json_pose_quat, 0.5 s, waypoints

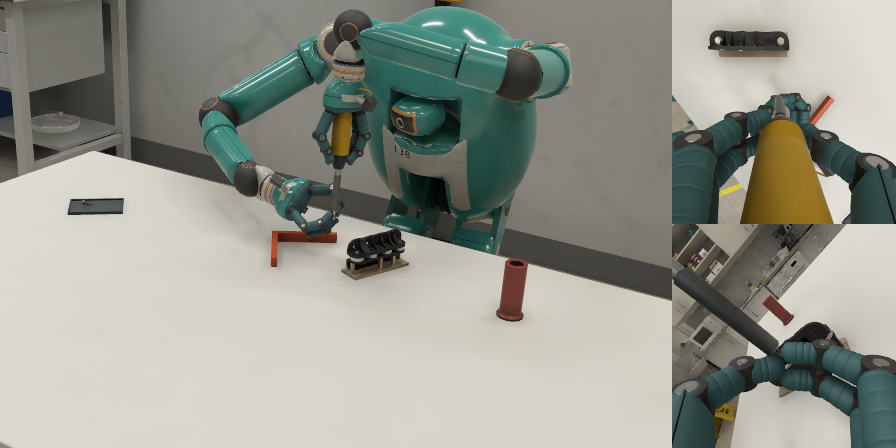R 497 -38 87, 25 97 -7, 70 -23 -68, 0, tips 0 -8 129, 12 6 130, -12 5 129. L 500 -39 214, 6 -4 -100, 86 -51 7, 22, tips 0 20 145, 12 -19 146, -12 -20 146. Base. Camera 2035 654 772, -84 -38 -38, -43 90 5
{"right": {"position": [0.497, -0.038, 0.087], "rotation": [0.586, -0.701, -0.207, -0.350], "gripper": 0.000, "thumb": [0.000, -0.008, 0.129], "index": [0.012, 0.006, 0.130], "middle": [-0.012, 0.005, 0.129]}, "left": {"position": [0.500, -0.039, 0.214], "rotation": [0.031, 0.869, 0.493, 0.017], "gripper": 0.022, "thumb": [0.000, 0.020, 0.145], "index": [0.012, -0.019, 0.146], "middle": [-0.012, -0.020, 0.146]}, "base": [0.000, 0.000, 0.000]}

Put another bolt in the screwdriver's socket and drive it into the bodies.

{"right": {"position": [0.497, -0.038, 0.088], "gripper": 0.021, "thumb": [0.000, -0.020, 0.130], "index": [0.012, 0.019, 0.131], "middle": [-0.012, 0.018, 0.130]}, "left": {"position": [0.500, -0.039, 0.215], "rotation": [0.032, 0.869, 0.494, 0.018], "gripper": 0.007, "thumb": [0.000, 0.002, 0.137], "index": [0.012, -0.005, 0.142], "middle": [-0.012, -0.004, 0.140]}}
